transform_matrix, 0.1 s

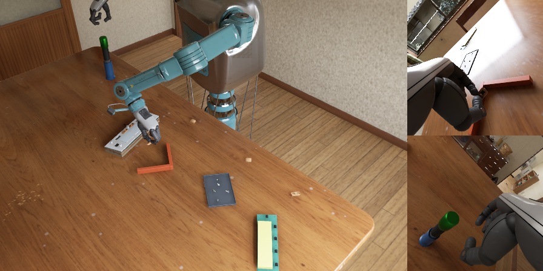R 431 -370 262, -1 0 -100, 97 26 -1, 15, tips 17 26 107, 17 68 108, 6 43 74. L 522 325 79, -4 13 -99, 31 -94 -14, 0, tips 18 -36 106, 19 -54 107, 6 -44 66. Base. Camera 926 1375 1044, -39 -66 -64, -85 52 -1
right matrix: -0.256 0.967 -0.007 0.431 0.967 0.256 0.003 -0.370 0.005 -0.006 -1.000 0.262; gripper: 0.015; thumb: 0.017 0.026 0.107; index: 0.017 0.068 0.108; middle: 0.006 0.043 0.074
left matrix: 0.951 0.306 -0.044 0.522 0.309 -0.942 0.134 0.325 -0.001 -0.141 -0.990 0.079; gripper: 0.000; thumb: 0.018 -0.036 0.106; index: 0.019 -0.054 0.107; middle: 0.006 -0.044 0.066
base: 0.000 0.000 0.000

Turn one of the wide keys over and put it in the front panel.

right matrix: -0.257 0.966 -0.007 0.431 0.966 0.257 0.004 -0.370 0.006 -0.006 -1.000 0.262; thumb: 0.017 0.025 0.106; index: 0.017 0.069 0.108; middle: 0.006 0.043 0.073
left matrix: 0.951 0.306 -0.045 0.523 0.309 -0.941 0.135 0.325 -0.001 -0.142 -0.990 0.079; thumb: 0.018 -0.038 0.104; index: 0.019 -0.051 0.106; middle: 0.006 -0.045 0.066
base: 0.002 -0.054 0.032
